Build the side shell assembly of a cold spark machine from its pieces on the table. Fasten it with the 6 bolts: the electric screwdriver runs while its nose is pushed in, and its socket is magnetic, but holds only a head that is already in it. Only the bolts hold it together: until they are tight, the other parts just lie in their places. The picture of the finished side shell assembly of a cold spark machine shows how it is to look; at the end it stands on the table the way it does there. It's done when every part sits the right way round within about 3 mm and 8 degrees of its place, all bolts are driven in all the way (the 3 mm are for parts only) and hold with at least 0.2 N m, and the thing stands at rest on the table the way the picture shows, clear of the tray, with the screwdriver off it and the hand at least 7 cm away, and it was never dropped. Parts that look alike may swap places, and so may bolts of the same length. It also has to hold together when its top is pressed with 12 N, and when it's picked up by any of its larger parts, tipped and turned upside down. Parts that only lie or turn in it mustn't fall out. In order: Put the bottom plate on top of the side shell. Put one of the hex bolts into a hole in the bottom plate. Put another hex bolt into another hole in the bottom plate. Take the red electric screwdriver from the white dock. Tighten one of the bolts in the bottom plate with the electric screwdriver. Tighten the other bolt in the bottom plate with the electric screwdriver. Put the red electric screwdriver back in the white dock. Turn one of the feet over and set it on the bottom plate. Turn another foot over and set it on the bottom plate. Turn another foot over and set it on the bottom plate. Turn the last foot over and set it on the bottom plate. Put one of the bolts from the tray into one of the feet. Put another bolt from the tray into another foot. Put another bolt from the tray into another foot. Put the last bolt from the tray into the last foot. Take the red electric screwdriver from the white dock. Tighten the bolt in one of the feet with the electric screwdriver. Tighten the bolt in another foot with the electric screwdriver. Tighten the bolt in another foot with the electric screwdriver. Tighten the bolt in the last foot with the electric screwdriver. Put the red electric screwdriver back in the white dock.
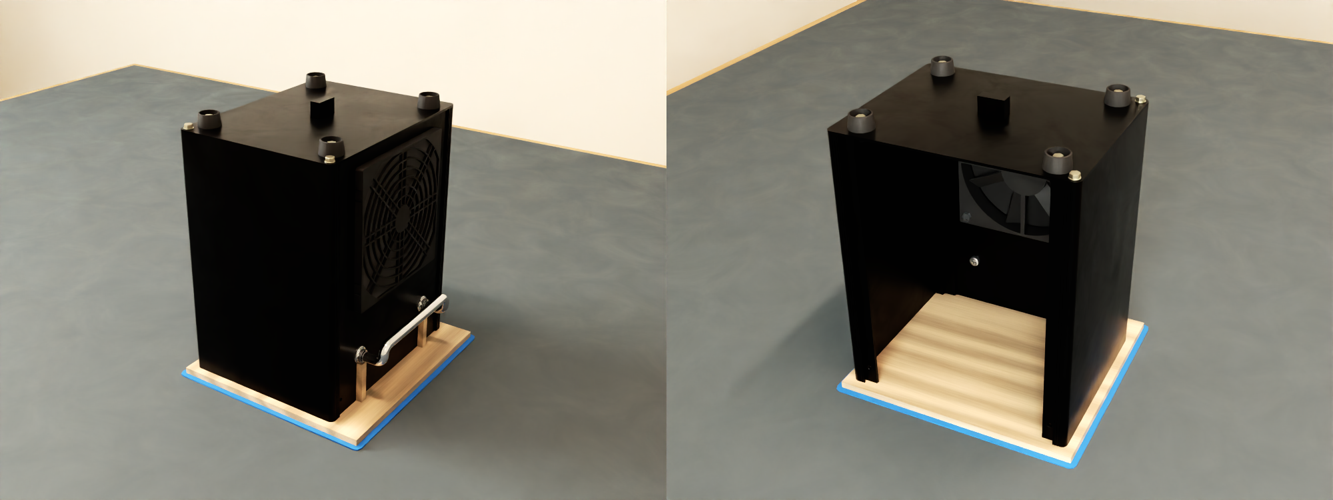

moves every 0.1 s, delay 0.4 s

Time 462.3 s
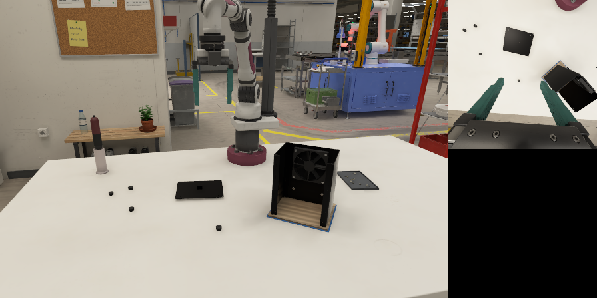C520 R490543463501600501598498518080

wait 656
R499500502500499500500
R497500506500498500500
R493505511500494500500
R490514516500490500500
R489525519500484500500
R489536520500478500500
R491541518500475500460
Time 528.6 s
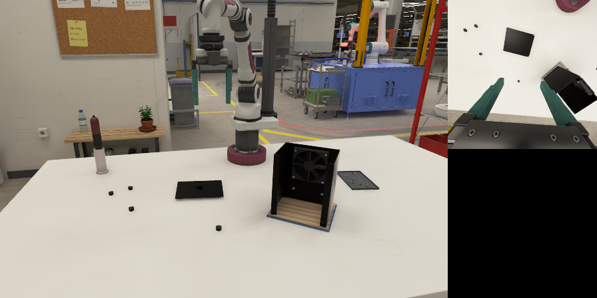C520 R488544466501600501597498523080

R492541515500473501460
R493540512500472501460
R494539510500473501460
R494539510500473501472
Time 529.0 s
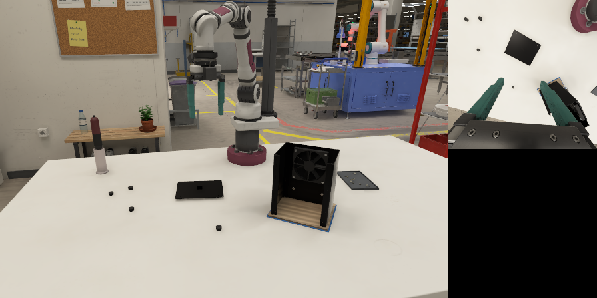C520 R484556473502600501588498547080

R493540511500472500500
R493541512500472500500
R493542512500473501500
R494544512500474501500
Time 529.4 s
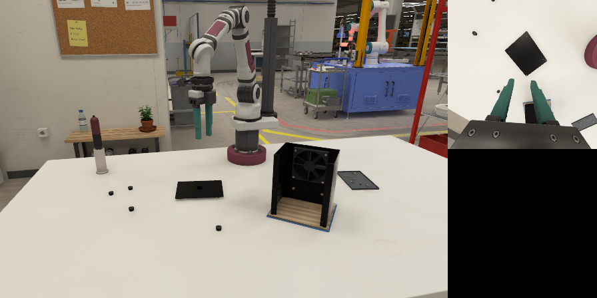C520 R481576478501600502557498582022

R494547511500475501500
R494545510499479501500
R495539508499485500500
R497530504500491500500
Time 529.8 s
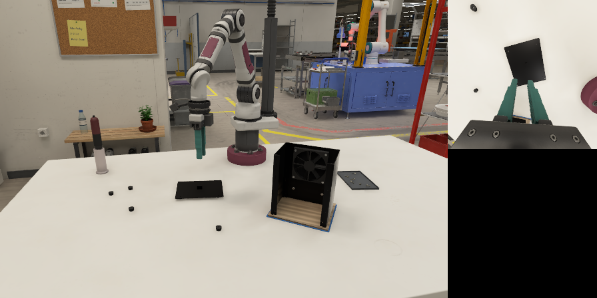C520 R479595483500600503519497598022

R499521501
R500512500
R500505500
hold
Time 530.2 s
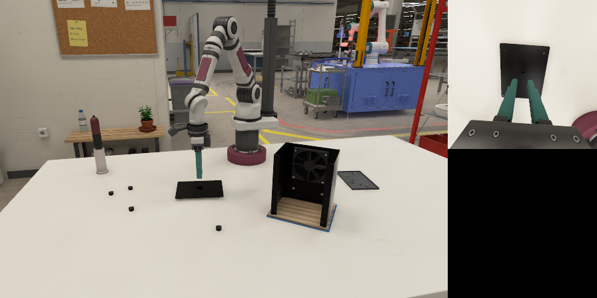C520 R477612486500600503495497600022

hold
hold
hold
hold
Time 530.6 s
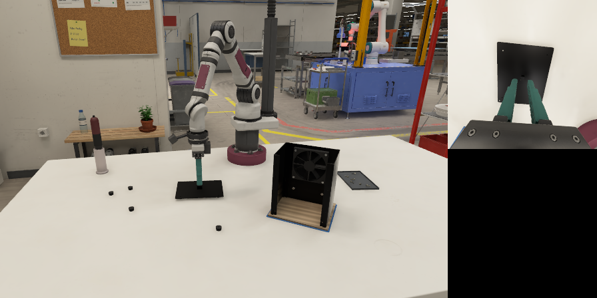C520 R477616486500600502495498600022

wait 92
R499503500
R499507500
R500509501
R500509501
R499508500499500501500
R499506500
R500504500
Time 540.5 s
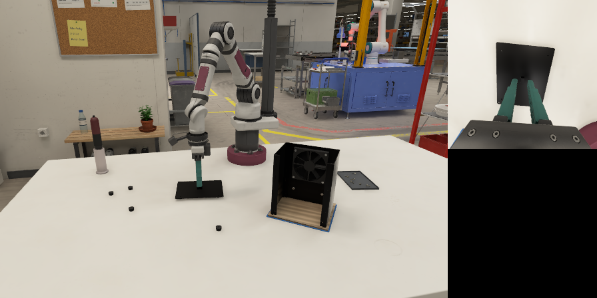C520 R477618486500600502495498600022

hold
hold
hold
hold
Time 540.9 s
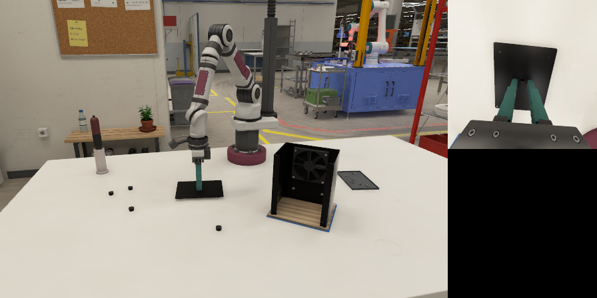C520 R477621486499600502495498600022

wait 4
R500501500500500500478
hold
R500500500
hold
hold
hold
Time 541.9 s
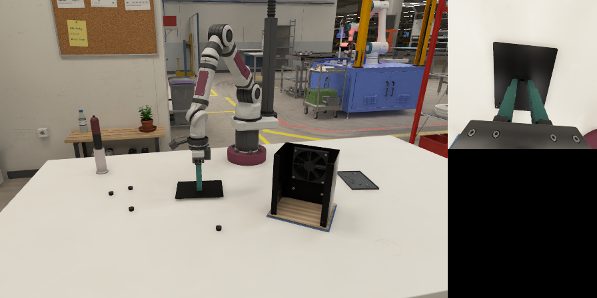C520 R477621486499600502495498600009

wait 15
R500499500
R500492500
R501484500
R507476499500501500500
R513471497501502500500
R520465496501504499500
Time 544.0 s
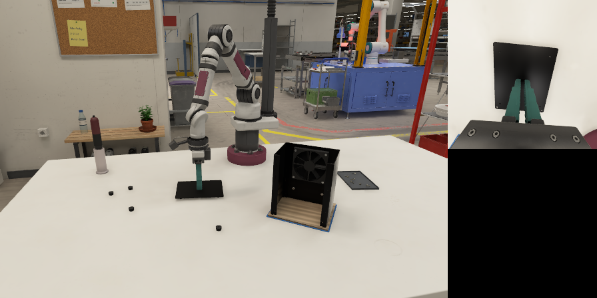C520 R477621487499600502495498600007

R527462496500505499500
R530461496500506499500
R531462495500507499500
R531461494501507499500
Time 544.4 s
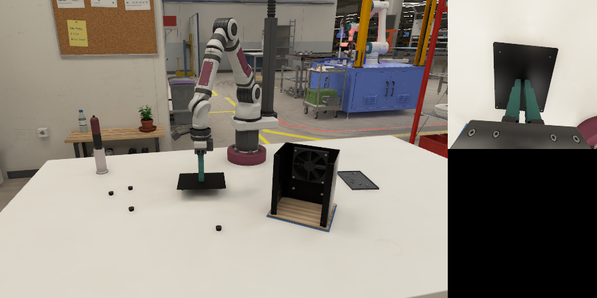C520 R481609486498600502497498600007

R531461493501507499500
R533462491500508498500
R536465489500508498500
R538468487500508499500
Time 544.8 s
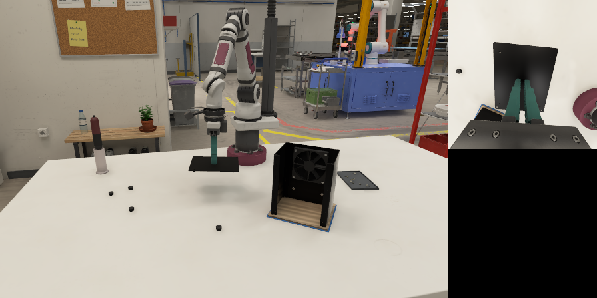C520 R493592484498600501506499600007

R539471485500508499500
R540476483500508499500
R541480480500509499500
R542486476500508498500
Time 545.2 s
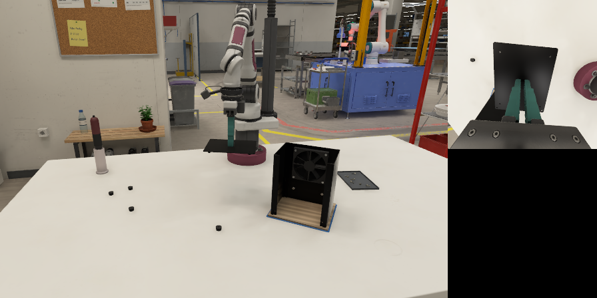C520 R508576480498600502518499598007

R543491474500508498500
R543497473500508499500
R543502471499507499500
R542505470499506499500
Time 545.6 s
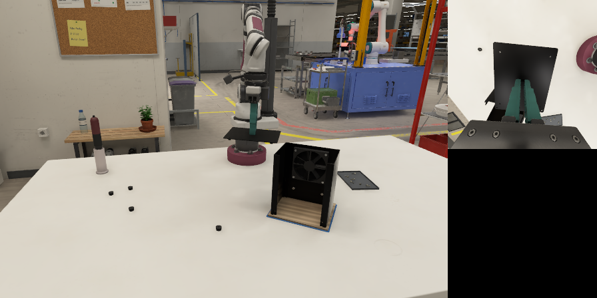C520 R525566472498600502530499595007

R540506470499505499500
R534507475499504499500
R526508481499503499500
R515509489499502499500
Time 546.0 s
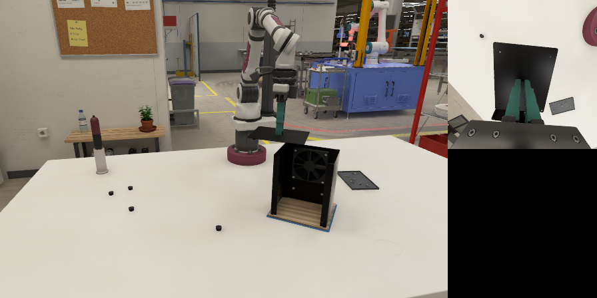C520 R543566460498600503540498591007

R506509496499501499500
R501506499
R500503500
hold
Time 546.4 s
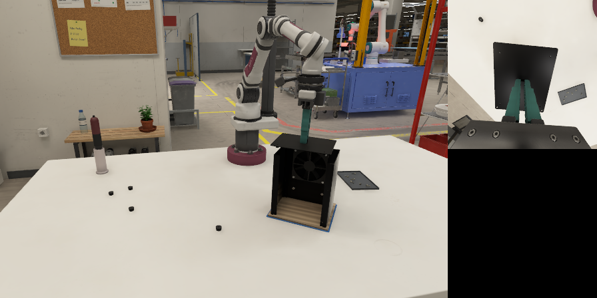C520 R556569451499600503545498589007

hold
hold
hold
hold
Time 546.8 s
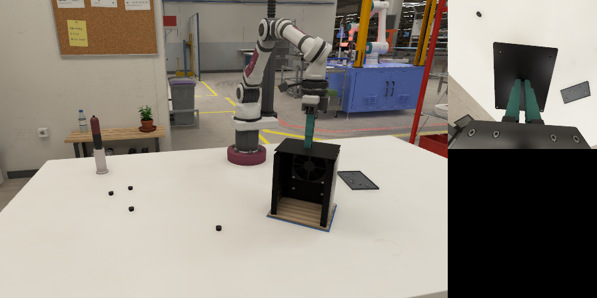C520 R557571451500600502546499589007

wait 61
R500500500
R500502500
R501505501
R501506501
R500505500
R500504500
R500503500
hold
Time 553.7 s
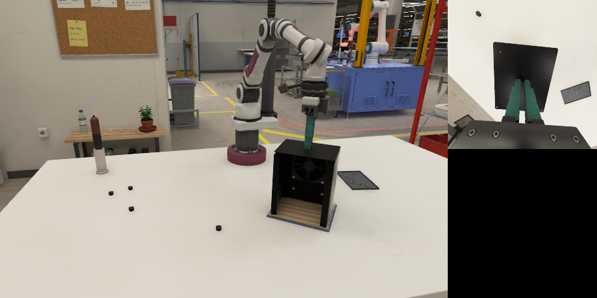C520 R557572451500600502546499589007

hold
hold
hold
hold
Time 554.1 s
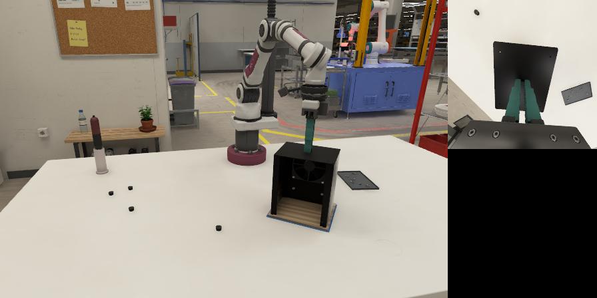C520 R557574451500600502546499589007

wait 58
R500501500500500500515
hold
hold
hold
hold
hold
hold
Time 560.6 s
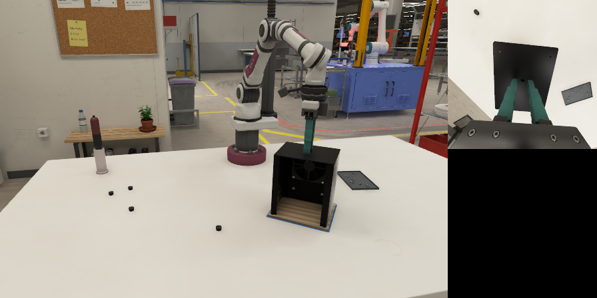C520 R557574451500600502546499589022

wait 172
R500498500
R500495500
R500490500
R500485501
R506483510
R516484522500499500500
R525491531501498501500
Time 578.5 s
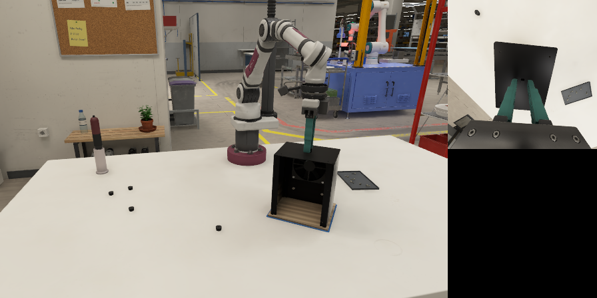C520 R557572451500600502546499589022

R532501535501498501488
R536511535501498501500
R538518533502497501500
R539524529502496501500
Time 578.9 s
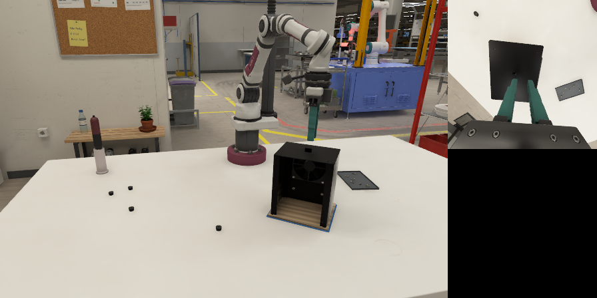C520 R563566459499600501544499590022

R539528525501497501500
R538531522501497500500
R537534519501497500500
R538535517501496500500
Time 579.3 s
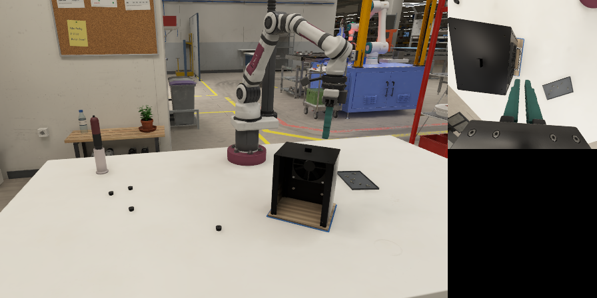C520 R579573473496600502540499591010

R538536516501496500500
R538536515501497500500
R538537515501497500500
R537537516501497500500
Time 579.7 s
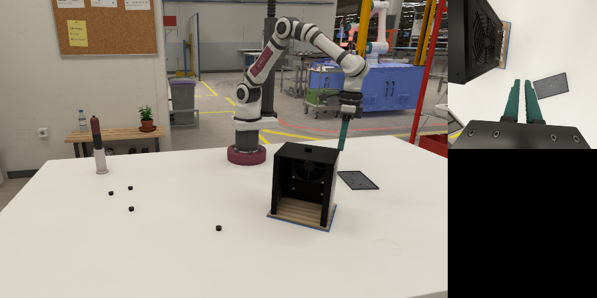C520 R595587481494600503536499593010

R536537515500498500500
R531534512500498499500
R525530509500498499500
R516524506
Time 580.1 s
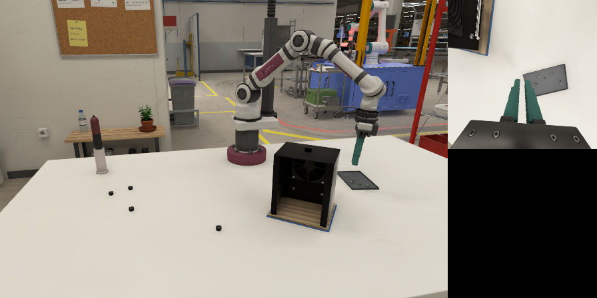C520 R611602488492600504532498595010

R507517503
R502510500
hold
hold
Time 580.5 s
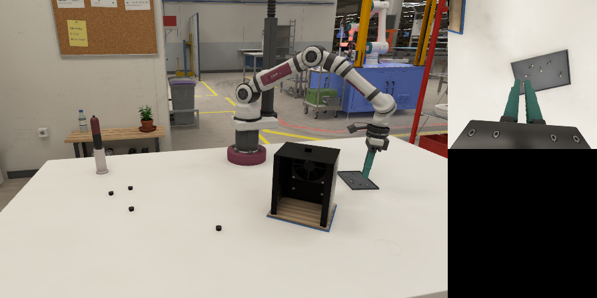C520 R622615492491599504529499596010

hold
hold
hold
hold
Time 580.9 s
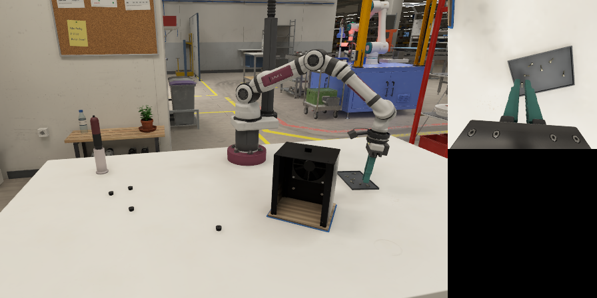C520 R622618492492600504529499596010

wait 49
R500501500
R500505500500501500500
R501508500500502501500
R501509500500502501500
R500508500
R500506500
R500503500
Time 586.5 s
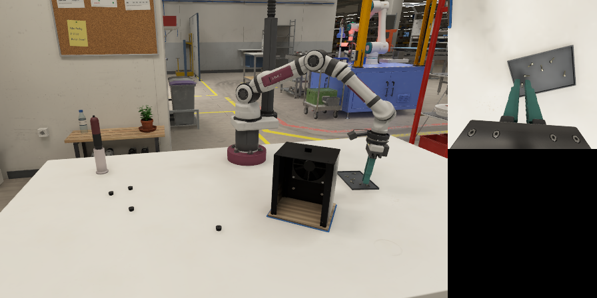C520 R622619492492600504530499595010

hold
hold
hold
hold
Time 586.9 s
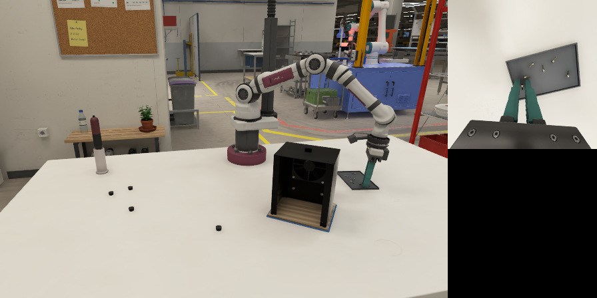C520 R622622492491599504532499595010

hold
hold
hold
R499500500500500500490
hold
R500500500
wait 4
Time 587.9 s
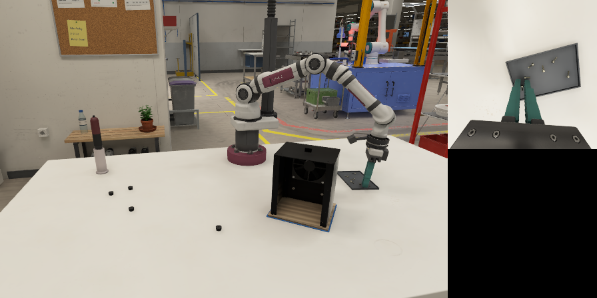C520 R622622492491600504532499595006

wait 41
R500494500
R499486499
R495478495500498503500
R490471490498496508500
R484464485496492515500
R479460483494489520500
R478462482493488523500
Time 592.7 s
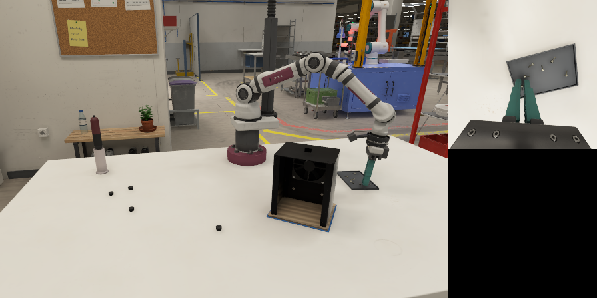C520 R622619492491600504532499595006

R479465482493487525500
R479467483492487526500
R479467484492487525500
R479468484492487525500
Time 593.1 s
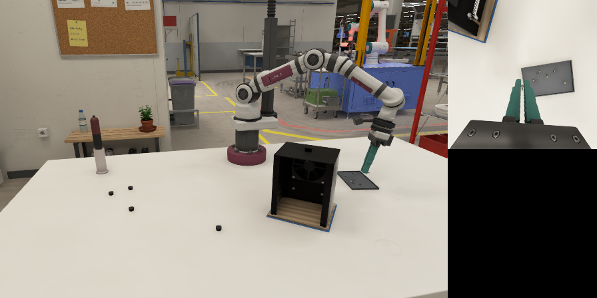C520 R615602485469595495518511598006

R479469484492487525500
R478471483492487525500
R478471483493487525500
R477472481493487525500
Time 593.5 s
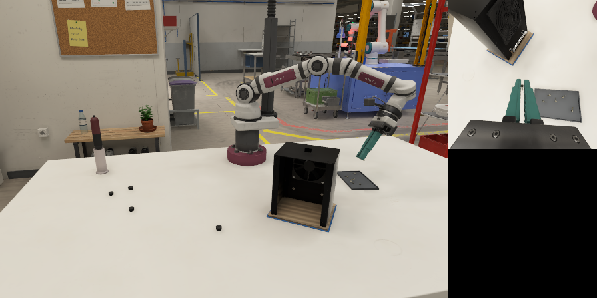C520 R606587477441578477493523597006

R475474478492487525500
R472477475492487524500
R469481473493487523500
R471490475495490519500
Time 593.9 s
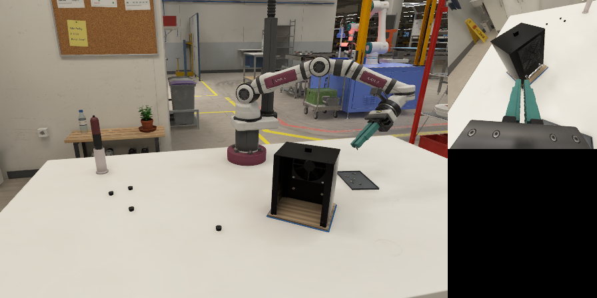C520 R597574470425550457465526590006

R476499480496493513500
R486506488498496508500
R495508496
R499506499
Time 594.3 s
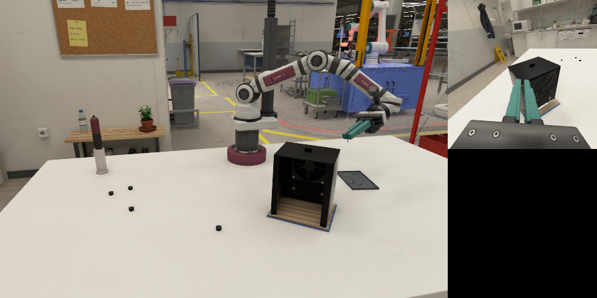C520 R585565459423518439441519579006

hold
R500501500
hold
hold
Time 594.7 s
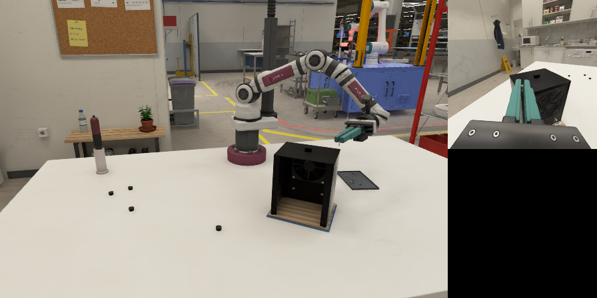C520 R580567455425509435436515576006

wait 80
R500501500
R501502500
R501503500
R500503500
R500503500
hold
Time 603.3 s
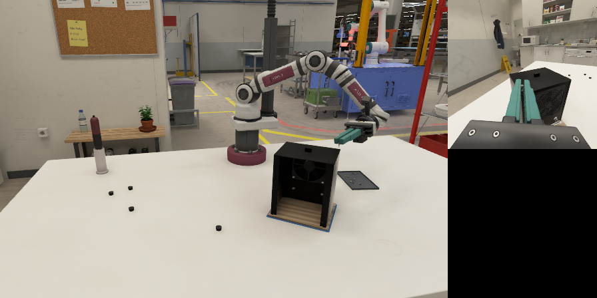C520 R580567455425509435436515576006

R500501500
R500501500
hold
R501500501
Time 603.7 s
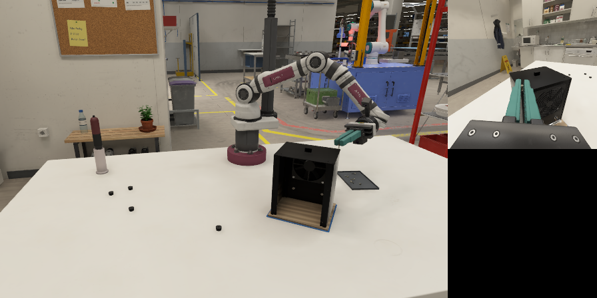C520 R580569455425509435436515576006

R500500501
hold
R499501500
hold
